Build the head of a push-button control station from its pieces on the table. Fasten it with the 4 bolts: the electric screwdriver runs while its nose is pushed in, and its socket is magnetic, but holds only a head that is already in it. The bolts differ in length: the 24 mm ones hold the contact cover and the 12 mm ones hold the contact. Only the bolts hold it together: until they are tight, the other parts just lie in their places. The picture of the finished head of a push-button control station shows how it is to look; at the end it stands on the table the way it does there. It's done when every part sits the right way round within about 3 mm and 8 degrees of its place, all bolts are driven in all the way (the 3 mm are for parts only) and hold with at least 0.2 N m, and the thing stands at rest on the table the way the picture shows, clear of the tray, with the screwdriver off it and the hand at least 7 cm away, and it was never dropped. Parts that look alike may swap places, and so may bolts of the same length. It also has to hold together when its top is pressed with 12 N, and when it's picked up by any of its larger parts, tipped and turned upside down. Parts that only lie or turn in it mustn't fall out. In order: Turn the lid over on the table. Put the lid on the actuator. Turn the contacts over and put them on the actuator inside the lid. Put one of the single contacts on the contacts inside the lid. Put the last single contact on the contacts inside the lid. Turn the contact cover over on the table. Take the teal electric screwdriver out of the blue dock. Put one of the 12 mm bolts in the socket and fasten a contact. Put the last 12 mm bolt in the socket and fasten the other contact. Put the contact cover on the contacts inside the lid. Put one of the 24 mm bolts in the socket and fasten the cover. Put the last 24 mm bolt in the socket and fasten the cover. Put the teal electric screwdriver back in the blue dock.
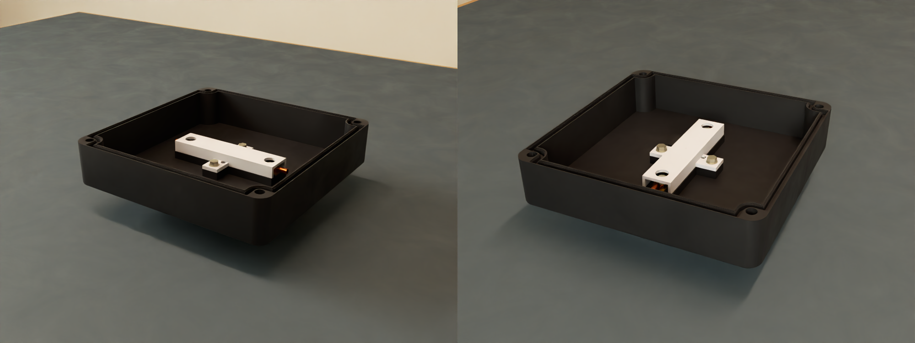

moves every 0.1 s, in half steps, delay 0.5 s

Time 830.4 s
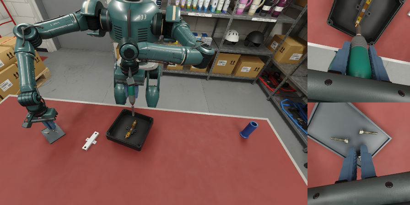C545 R375670362499600502402499478008e360571422 L482611367503600498400503509030e555568387

R506496496501450498500
R507500494502436501500
R505500493500430500500
R505500493500440500500e505498493
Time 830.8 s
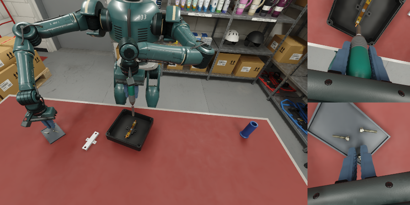C545 R375667362498600502403498474008e360569423 L482611367503600498400503509030e555568387

R504502495500458500500
R503508497500476500500
R502514501500488500500
R500516500
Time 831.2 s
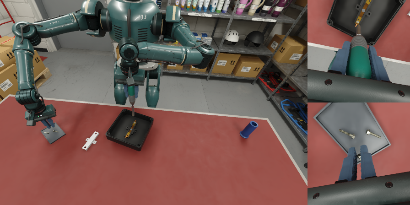C545 R376666361497600502420499440008e360570422 L482611367503600498400503509030e555568387

R500514500
R500508500
R500504500500500500514
R500500500500500500506
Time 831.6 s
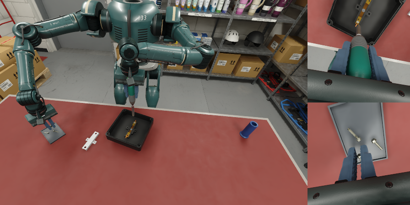C545 R376667361497600501439499421008e361570421 L482611367503600498400503509030e555569387

hold
hold
hold
hold
